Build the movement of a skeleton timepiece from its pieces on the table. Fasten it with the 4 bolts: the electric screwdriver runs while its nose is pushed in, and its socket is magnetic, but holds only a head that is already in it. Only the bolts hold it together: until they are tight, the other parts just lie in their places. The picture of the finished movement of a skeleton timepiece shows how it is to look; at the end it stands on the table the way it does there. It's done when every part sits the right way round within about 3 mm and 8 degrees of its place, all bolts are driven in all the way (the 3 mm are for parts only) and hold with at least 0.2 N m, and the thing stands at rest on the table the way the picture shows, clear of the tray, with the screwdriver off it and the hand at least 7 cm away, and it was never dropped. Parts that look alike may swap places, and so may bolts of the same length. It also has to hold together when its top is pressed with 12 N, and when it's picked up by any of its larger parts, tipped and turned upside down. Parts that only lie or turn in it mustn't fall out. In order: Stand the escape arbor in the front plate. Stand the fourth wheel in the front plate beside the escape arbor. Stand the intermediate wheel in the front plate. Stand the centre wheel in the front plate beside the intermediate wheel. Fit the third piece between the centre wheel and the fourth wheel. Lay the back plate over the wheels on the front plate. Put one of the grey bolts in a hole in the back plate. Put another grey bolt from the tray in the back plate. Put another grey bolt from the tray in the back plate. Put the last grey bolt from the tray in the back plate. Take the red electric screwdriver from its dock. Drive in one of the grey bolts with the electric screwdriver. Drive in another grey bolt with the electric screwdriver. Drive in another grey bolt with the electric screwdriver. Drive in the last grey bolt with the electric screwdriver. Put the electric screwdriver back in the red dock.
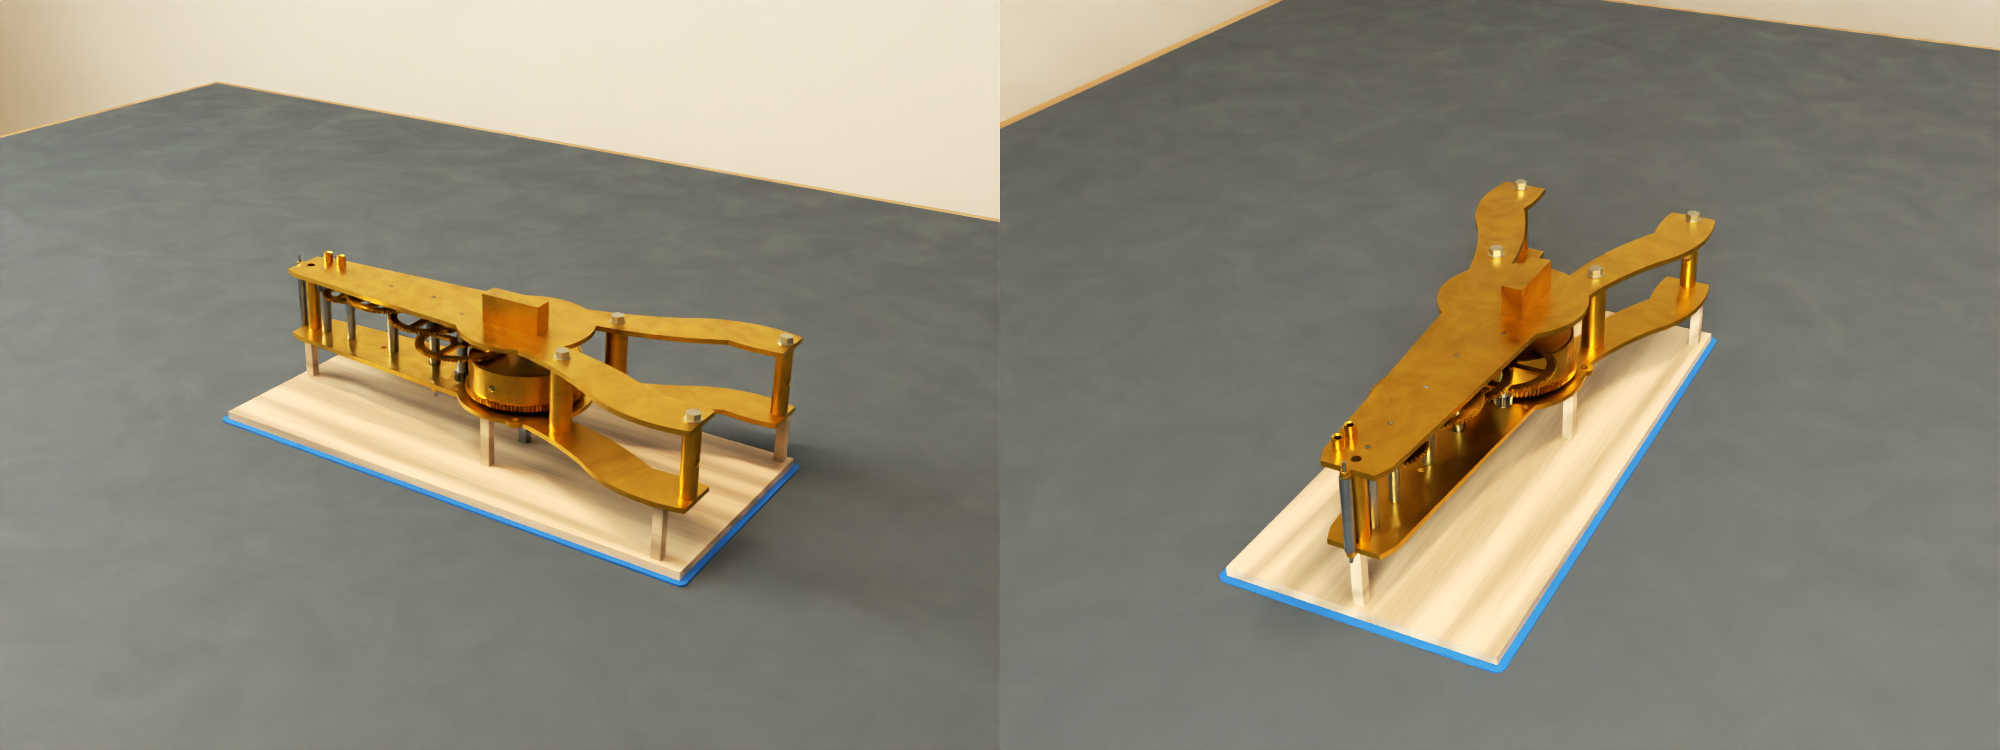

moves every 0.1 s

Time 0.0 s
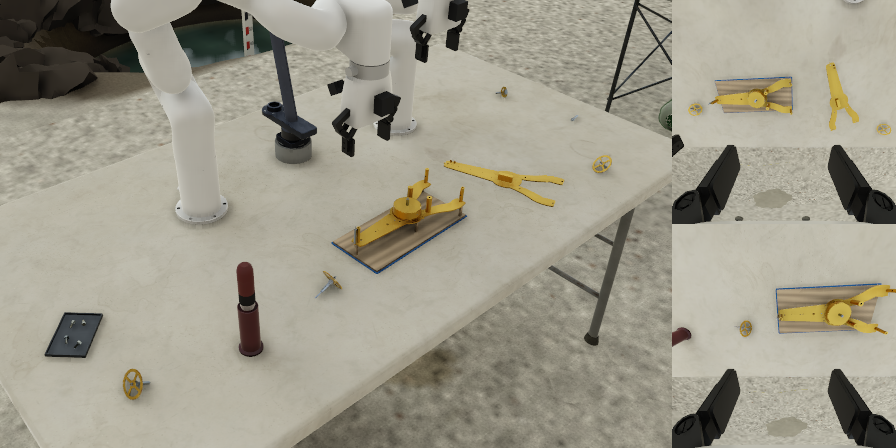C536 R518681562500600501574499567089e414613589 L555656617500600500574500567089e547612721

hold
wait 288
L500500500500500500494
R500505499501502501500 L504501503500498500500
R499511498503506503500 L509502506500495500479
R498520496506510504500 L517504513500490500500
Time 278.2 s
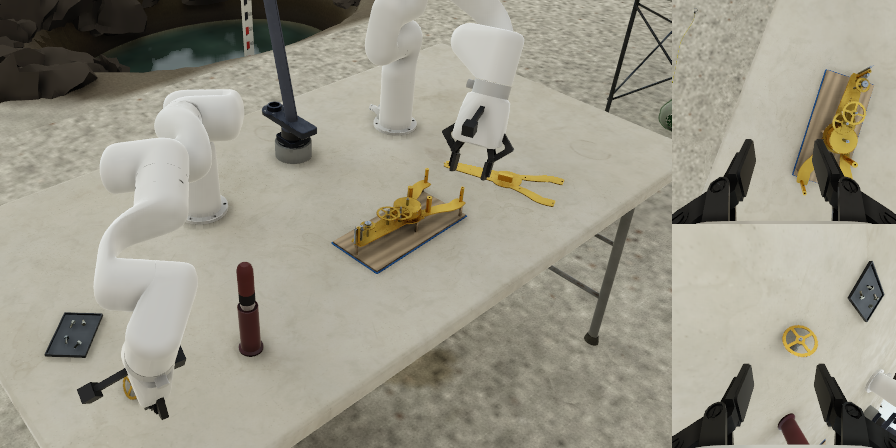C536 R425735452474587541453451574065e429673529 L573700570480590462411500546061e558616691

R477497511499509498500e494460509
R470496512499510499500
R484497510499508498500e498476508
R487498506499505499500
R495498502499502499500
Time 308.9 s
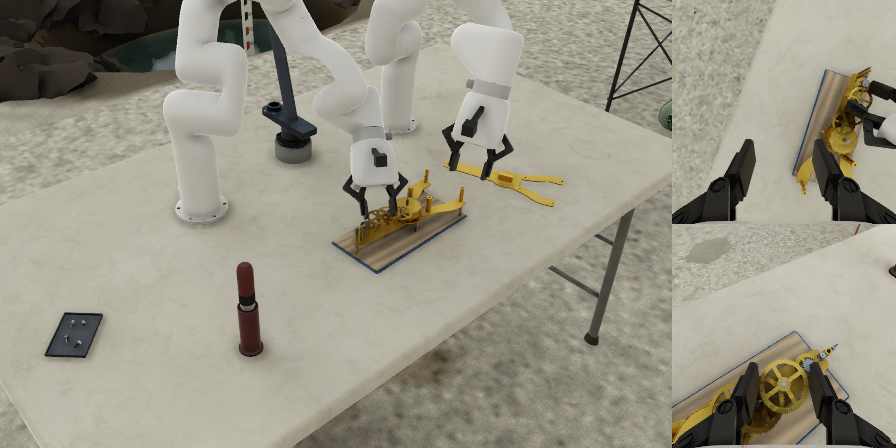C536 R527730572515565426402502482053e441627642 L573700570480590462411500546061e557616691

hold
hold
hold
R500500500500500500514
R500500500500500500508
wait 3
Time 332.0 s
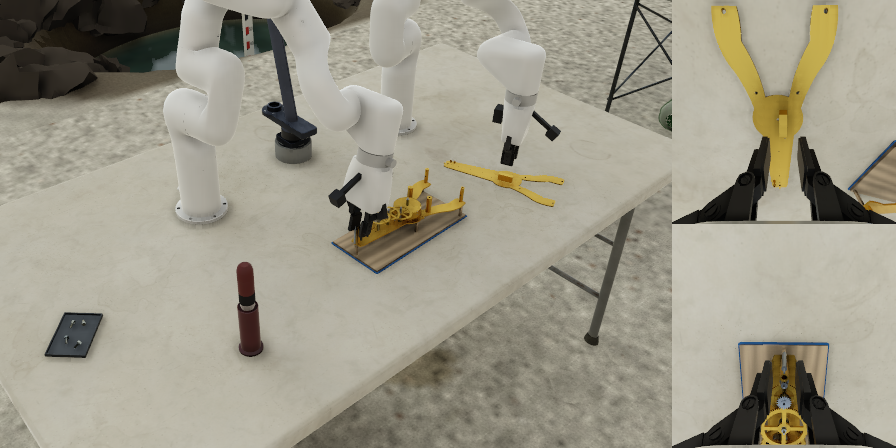C536 R516734562485598485429500571025e447617615 L612734642500600500458500409030e552612703

R500503500
hold
R500501500
R500501500
hold
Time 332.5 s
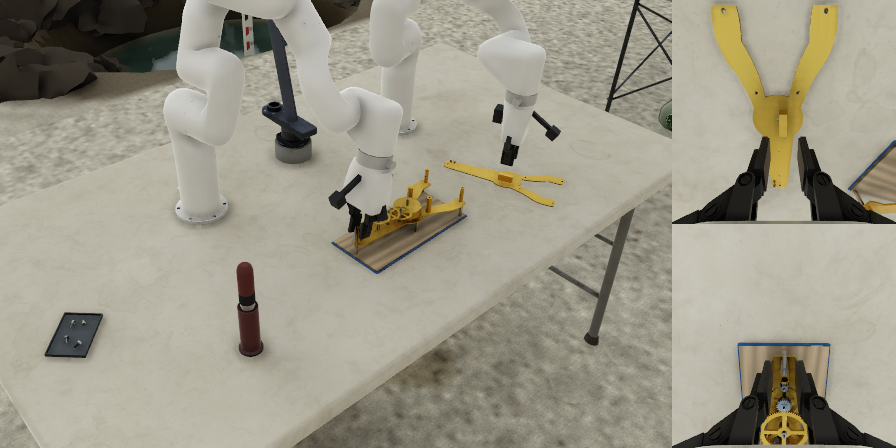C536 R516735562485598485429500571025e448618616 L612734642500600500458500409030e552612703

hold
hold
hold
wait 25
R500501500
R500502500
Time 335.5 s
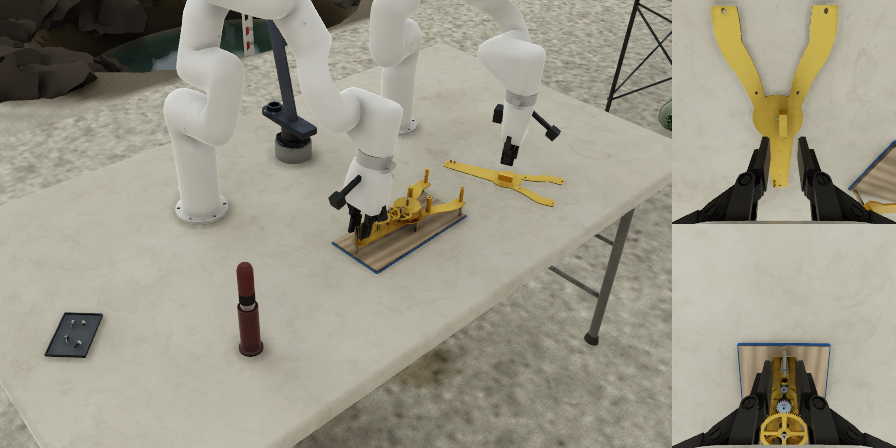C536 R516735562485598485429500571025e448618616 L612734642500600500458500409030e552612703

R500503500
hold
hold
hold
hold
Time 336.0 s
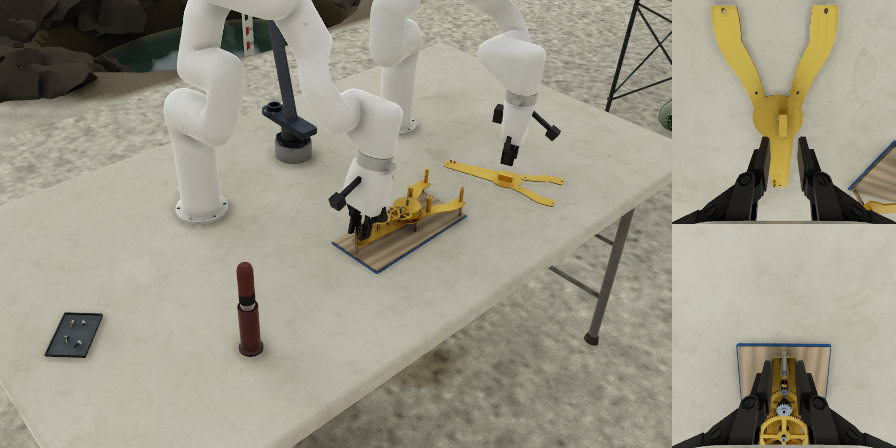C536 R516736562485598485429500571025e448618616 L612734642500600500458500409030e552612703

hold
Re505505514
hold
hold
R499500499500501500500
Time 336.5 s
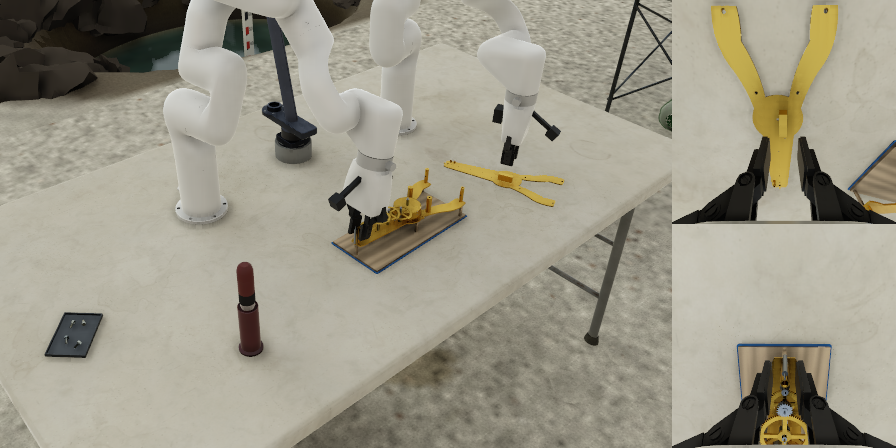C536 R516735562485598485429500571025e449619620 L612734642500600500458500409030e552612703

hold
R500500500
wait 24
R500499500
R500498500
R500497500
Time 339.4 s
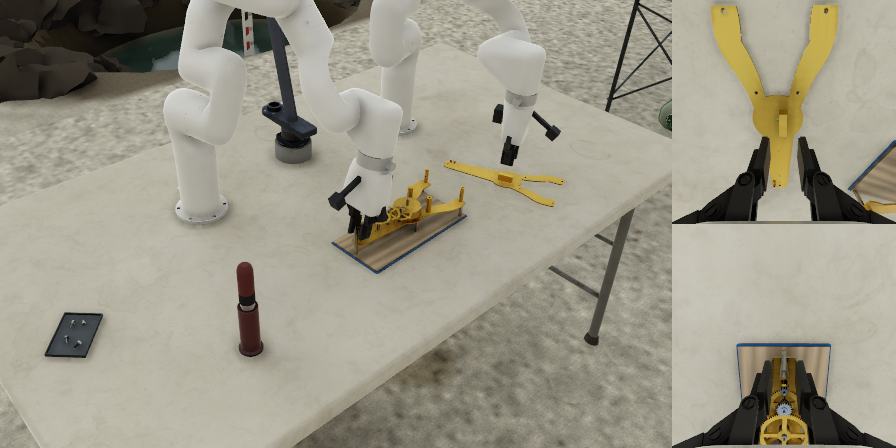C536 R516735562485598485430500571025e449619620 L612734642500600500458500409030e552612703

hold
R500498499
R500498500
R501498500
hold
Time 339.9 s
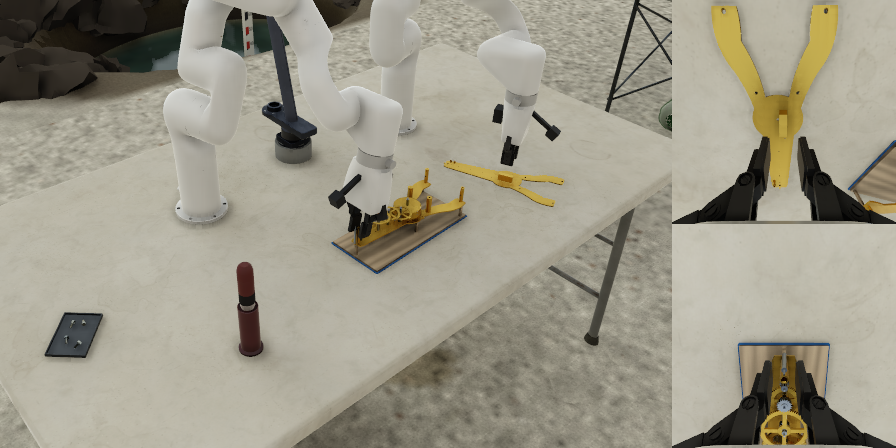C536 R516734562485598485430500571025e448619619 L612734642500600500458500409030e552612703

R500498500
hold
R500498500
hold
R500499500
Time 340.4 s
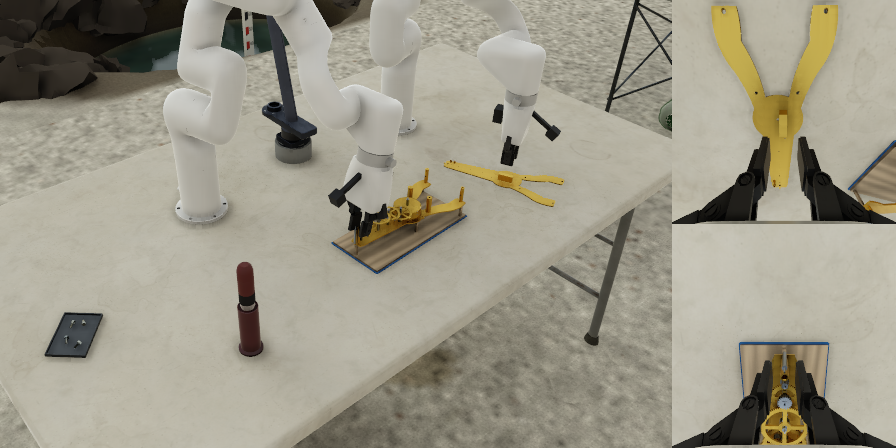C536 R516733562485598485430500571025e448619619 L612734642500600500458500409030e552612703

hold
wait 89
R500499500
R500495500
R501489500
R500480500500498500500 L501501500
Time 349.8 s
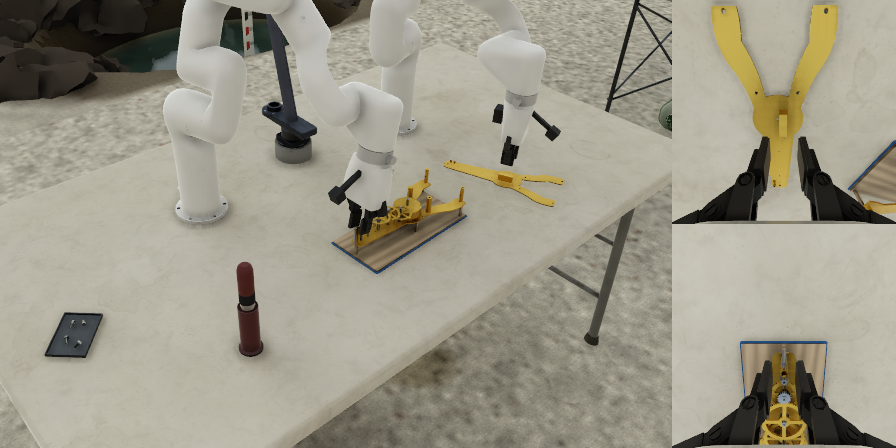C536 R516731562485598485430500571025e446618619 L612734642500600500458500409030e552612703

R499474500500496500504
R496482502501491500500 L500500500
R495495505501484500507
R494503506501481500500
R496503506501481500503
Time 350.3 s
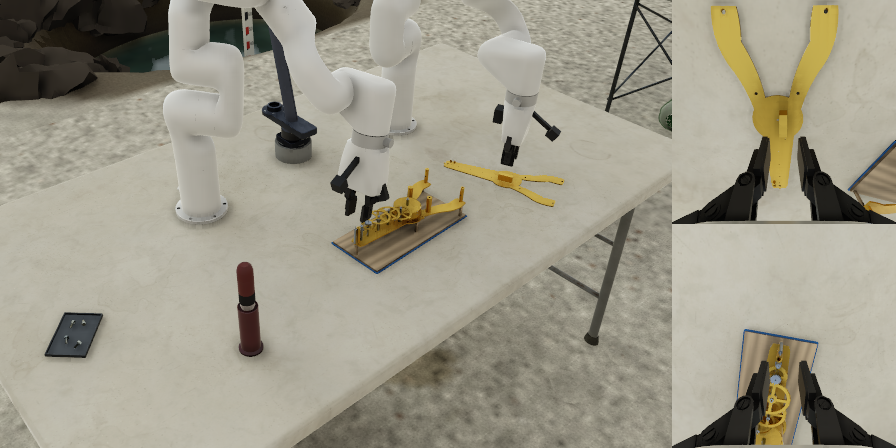C536 R515724564490598483416500554032e437614616 L612734641500600500458500409030e552613703

R495504506501481500500
R495504507501480500503
R496502507501481499500
R496502508502481500503
R495503508502481500500
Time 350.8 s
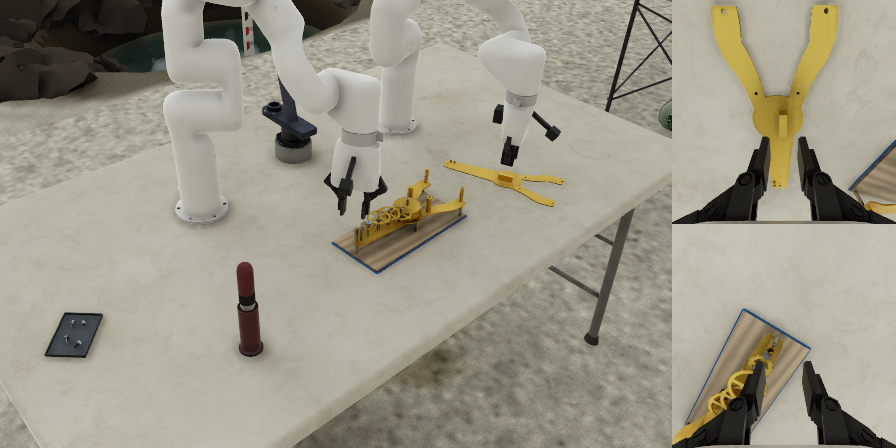C536 R512726568497599483402500521043e431614618 L612734642500600500458500409030e552613703

R494503507501481500503
R495503507501481500500
R496503507501481500503
R496503508501481500500
R497502508502481500500
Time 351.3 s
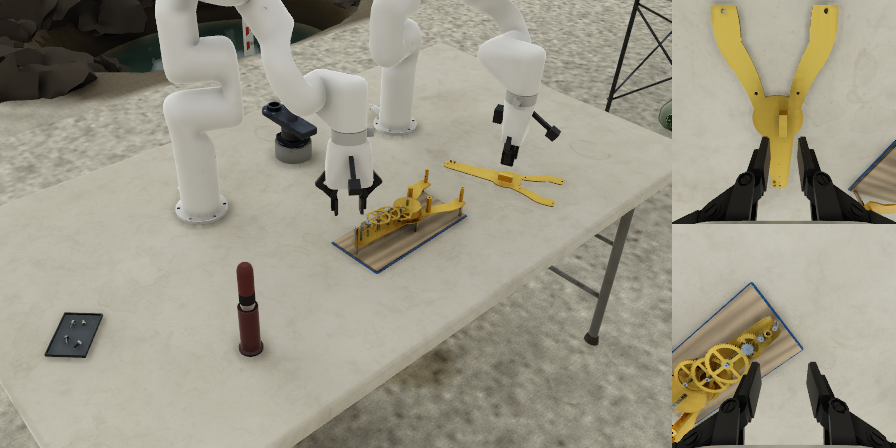C536 R510727572503599485401500484050e426614621 L612734642500600500458500409030e552613703

R496502507502481500503
R495503507501481501507
R495503507501480501500
R494504507501481501500
R495503506501482500500
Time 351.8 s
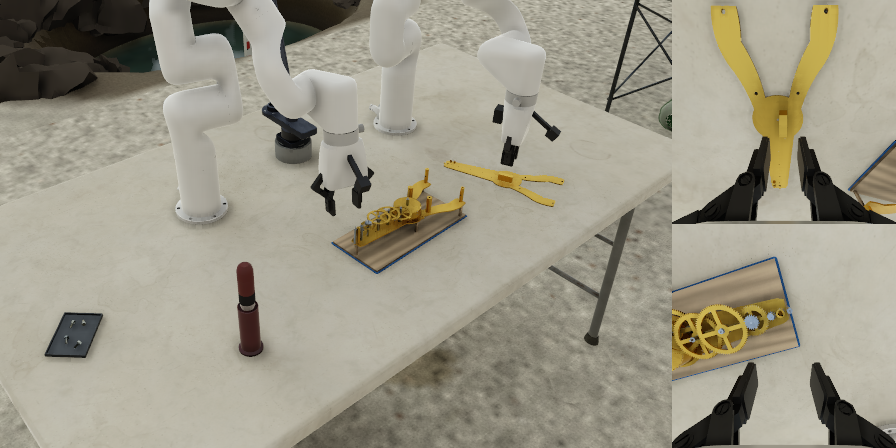C536 R507729576506599488414500449057e422614620 L612734642500600500458500409030e552613703

R497502506501484500503
R498501504501488501500
R498501503501492501500
hold
R499501500500499500500
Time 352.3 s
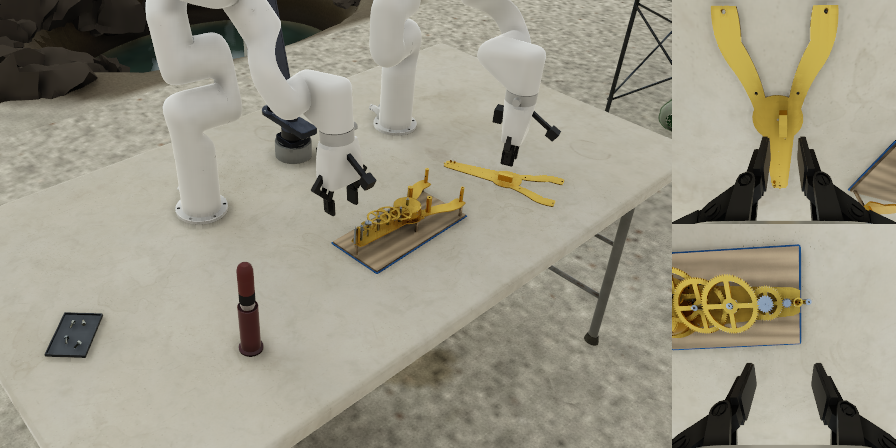C536 R506729578508599491425500433059e420614620 L612734642500600500458500409030e552613703

hold
hold
hold
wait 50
L500501500
L500507501
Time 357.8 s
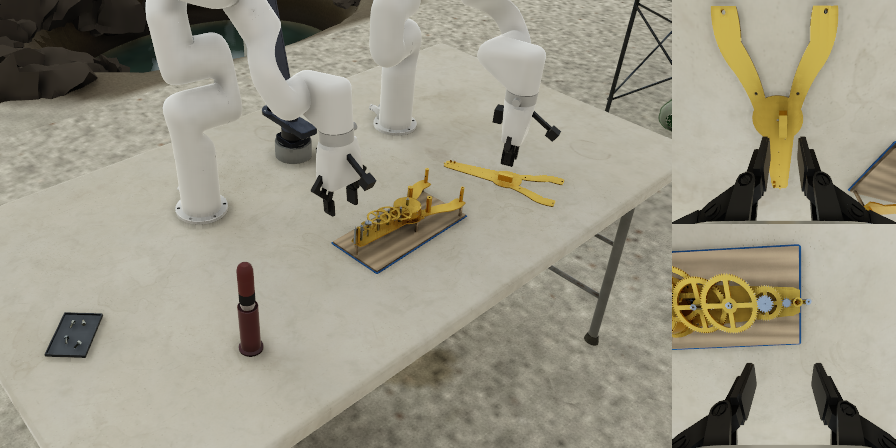C536 R505729578508599491426500433060e420614620 L612734641500600500458500409030e552613703

L500514501
L500521502
L501524501
L500522502
L500516500500500499500
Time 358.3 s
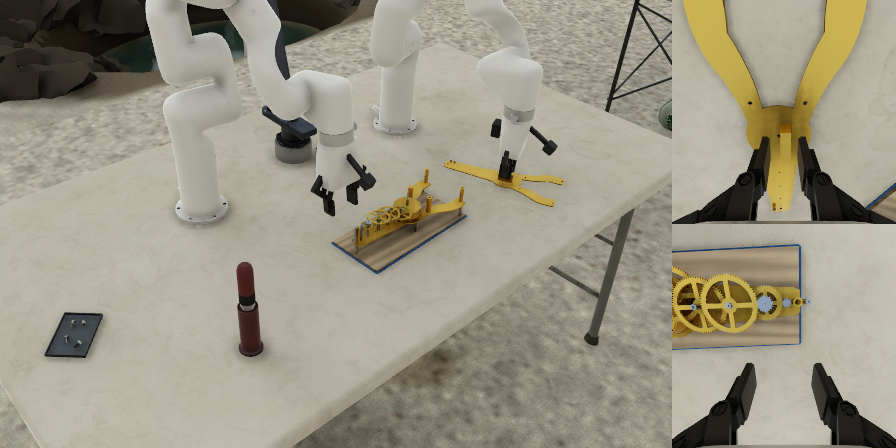C536 R505729578508599491426500433059e420614620 L612744642500600500458500409030e560614699

L500512500
L499508500
L500503500
L499501500
hold
hold
